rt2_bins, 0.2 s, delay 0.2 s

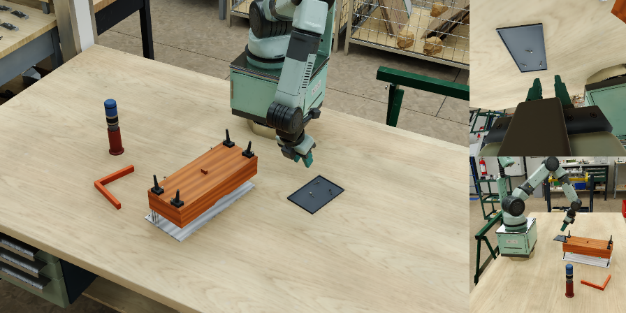R 282 213 116, -46 10 -89, -20 -98 0, 28. Camera 1664 733 1239, -70 -38 -61, -47 88 0

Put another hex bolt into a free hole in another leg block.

0 124 130 125 128 140 155 178
